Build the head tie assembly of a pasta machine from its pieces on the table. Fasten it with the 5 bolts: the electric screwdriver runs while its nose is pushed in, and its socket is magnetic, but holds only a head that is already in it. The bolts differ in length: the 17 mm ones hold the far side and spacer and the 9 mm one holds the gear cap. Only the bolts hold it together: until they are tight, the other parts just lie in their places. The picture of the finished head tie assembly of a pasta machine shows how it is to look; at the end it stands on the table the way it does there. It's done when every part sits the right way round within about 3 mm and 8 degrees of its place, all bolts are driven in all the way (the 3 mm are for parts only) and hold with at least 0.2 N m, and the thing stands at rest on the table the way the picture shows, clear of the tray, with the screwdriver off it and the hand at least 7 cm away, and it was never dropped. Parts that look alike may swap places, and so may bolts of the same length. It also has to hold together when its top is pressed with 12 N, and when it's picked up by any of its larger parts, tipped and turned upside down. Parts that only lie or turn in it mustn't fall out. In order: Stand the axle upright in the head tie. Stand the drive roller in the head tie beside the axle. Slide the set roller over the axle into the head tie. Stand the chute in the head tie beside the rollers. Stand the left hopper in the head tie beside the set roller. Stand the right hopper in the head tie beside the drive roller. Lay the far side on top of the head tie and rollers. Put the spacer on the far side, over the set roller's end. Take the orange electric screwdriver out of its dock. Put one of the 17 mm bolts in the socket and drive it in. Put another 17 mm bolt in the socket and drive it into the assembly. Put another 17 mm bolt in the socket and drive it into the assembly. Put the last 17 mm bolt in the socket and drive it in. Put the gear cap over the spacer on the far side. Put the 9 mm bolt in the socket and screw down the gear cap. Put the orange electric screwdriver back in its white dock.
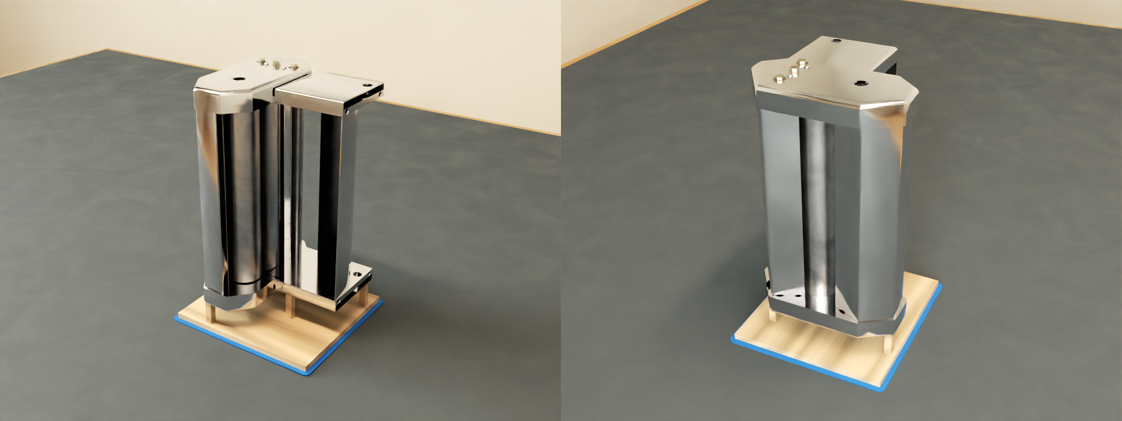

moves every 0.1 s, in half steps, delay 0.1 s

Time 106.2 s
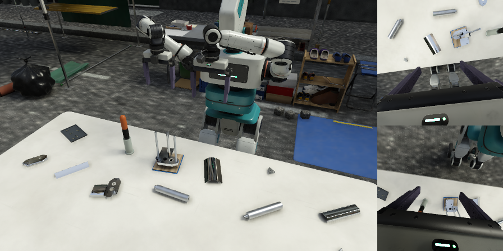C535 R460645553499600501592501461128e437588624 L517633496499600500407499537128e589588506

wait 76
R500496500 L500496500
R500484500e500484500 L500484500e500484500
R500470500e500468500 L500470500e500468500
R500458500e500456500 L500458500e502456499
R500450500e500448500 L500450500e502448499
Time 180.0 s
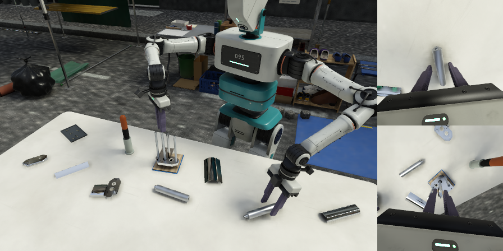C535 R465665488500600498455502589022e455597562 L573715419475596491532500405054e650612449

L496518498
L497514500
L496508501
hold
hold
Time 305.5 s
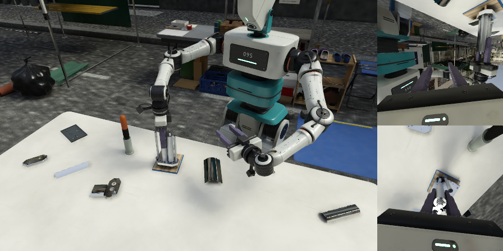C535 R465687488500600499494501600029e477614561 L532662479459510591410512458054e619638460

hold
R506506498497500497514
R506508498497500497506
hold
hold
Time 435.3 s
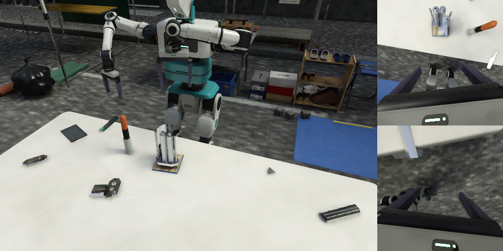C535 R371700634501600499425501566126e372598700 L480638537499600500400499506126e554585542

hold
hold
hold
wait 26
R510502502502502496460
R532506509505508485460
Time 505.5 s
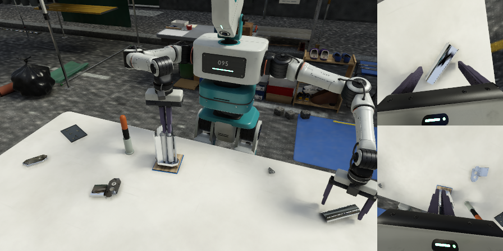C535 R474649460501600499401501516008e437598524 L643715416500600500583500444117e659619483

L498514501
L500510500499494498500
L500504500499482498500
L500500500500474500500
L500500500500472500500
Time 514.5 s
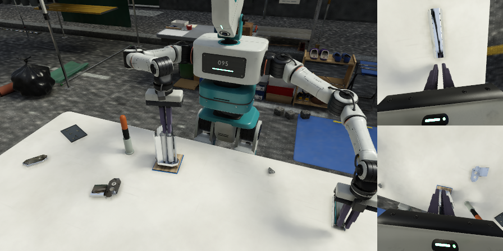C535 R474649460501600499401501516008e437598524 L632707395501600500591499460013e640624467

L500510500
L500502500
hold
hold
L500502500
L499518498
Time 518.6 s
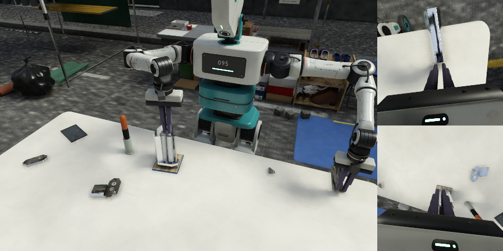C535 R474649460501600499401501516008e437598524 L655713441500600499593500463013e672610504

L500500500
L500492500500500500540
L498470501500500500540e505500515
L498452501500500500540
L500452500500500500540
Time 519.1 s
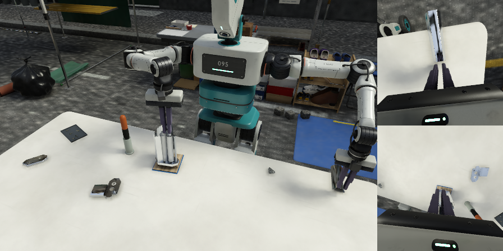C535 R474649460501600499401501516008e438598524 L654708442500600499593500463017e673609506

L502462499500500500540
L503476497500500500540
L502486499500500500540
L500496500500500500537
L500500500
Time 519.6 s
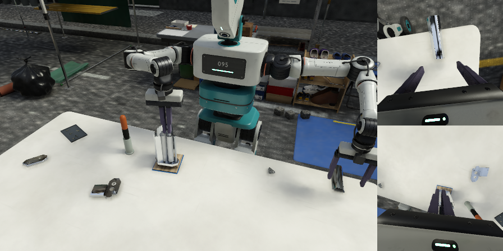C535 R474649460501600499401501516008e438598524 L655700441500600499593499463118e674608509

hold
hold
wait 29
R503500497 L503500503 B498500505
R512500492500498500500 L512500511500498500500 B494500516
R525500486500494500500 L529500525500494500500 B489500529
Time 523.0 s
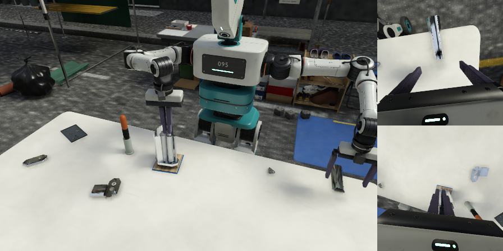C535 R474649460501600499401501515008e438598524 L656700442500600499593499463126e674608510

R538498480500490500500 L541500536500490500500 B484499541
R543498479498490501500 L544500541501490502500 B480499552
R541498480498490501500 L539500543500490500500 B477499561
R538498483500490500500 L533500538500490500500 B475499567
R533500490500492500500 L523500533500494500500 B473498571
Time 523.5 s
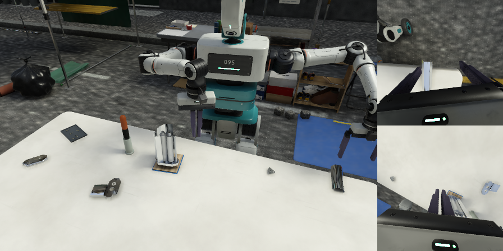C535 R507649453501600499400501490008e459598509 L687700481501600500599499488126e685603549

R523500496 L515498527500496500500 B472498573
R513500500497498500500 L509498519500496500500e497500515 B472498573
B473498571
R496500498 L498500494500502500500 B475498566
R485500497500502500500 L494500484 B478499558
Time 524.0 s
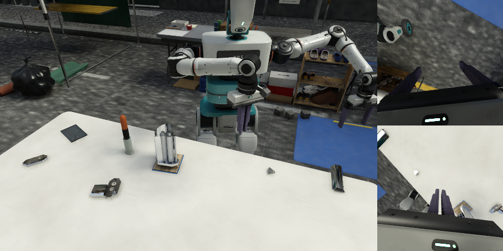C535 R550649461501600499409501459008e489598501 L712700545500600499598500520126e687601607

R475500498502506499500 L491500471500504500500 B482499548
R466500498502508499500 L489500459500508500500 B486499538
R459502496500508500500 L487500451502510499500 B490500526
R454502495500508500500 L488500444502510499500 B495500513
R454502495500510500500 L489500441500510500500
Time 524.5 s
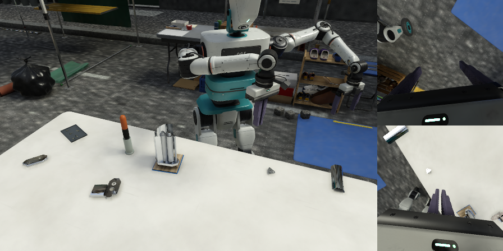C535 R564649471501600500414501448008e497598500 L715700573501600499595500531126e684604634

R458502494502510499500 L488500447500508500500
R472500498502506499500 L491500465500506500500
R486498502500504500500 L497500484
L500500494
R497500500 L499500496
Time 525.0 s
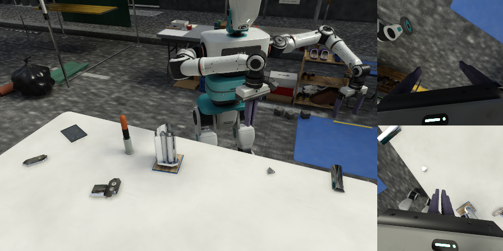C535 R556649470502600499411501454008e488599500 L713700563501600499597500525126e687608628

hold
hold
hold
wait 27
L496500495498502501460
L486504478495510510460
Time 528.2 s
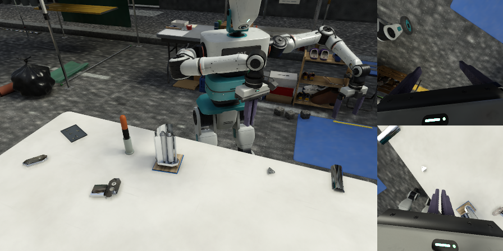C535 R555649470502600499411501454008e488599500 L713700562501600499597500525126e687608628

L473508460492520518460
L469508452490524522460
L469504452489524520474
L469502452486524520500
L469502455483524520500
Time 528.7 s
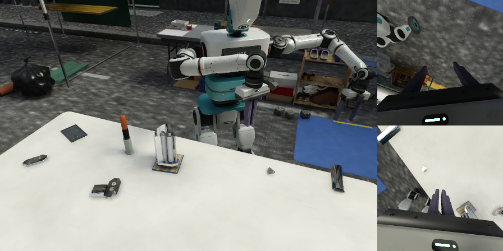C535 R555649470502600499411501454008e488599500 L706702552484599493598516508086e689612622

L472504455481522521500
L472504455481520521500
L471502454480520520500
L471500454478520517500
L472498453478518517500
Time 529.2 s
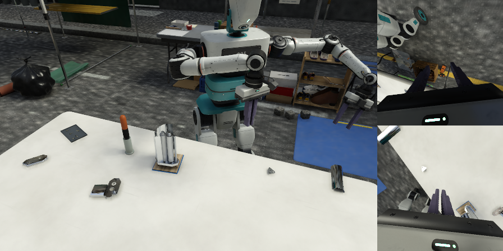C535 R555649470502600499411501454008e488599500 L698703540463591482592534482068e691617614

L472498453475516517500
L471498451473516518500
L471498451472514516500
L471498451471512515500
L472498455469510513500
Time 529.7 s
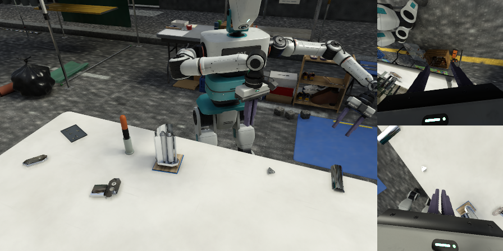C535 R555649470502600499411501454008e488599500 L690703526445577469581541459068e691622606

L472498455468506512500
L474500454468504512500
L475502453467504510500
L477502452467502508500
L477500452467498508500
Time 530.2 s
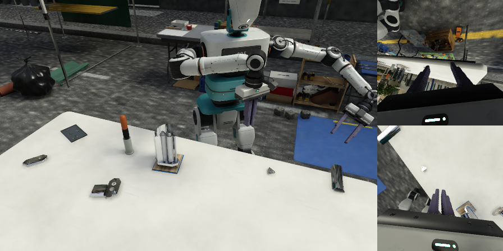C535 R555649470502600499411501454008e488599500 L683703513434558452573535441068e690629600

L475500453466494506500
L478502453466490503500
L479504452466488500500e495522497
L482506452469486498500
L483510453470482496500
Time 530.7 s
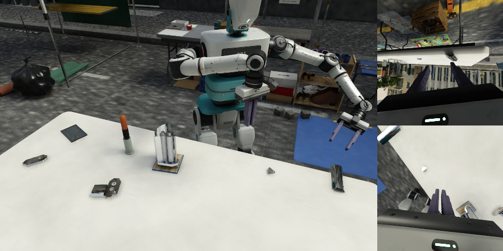C535 R555649470502600499411501454008e488599500 L676704499436536433576517437068e688637598

L486514456472480495500
L486518459475478493500
L491524465478474490500
L495532476482474489500
L497538487489480491500
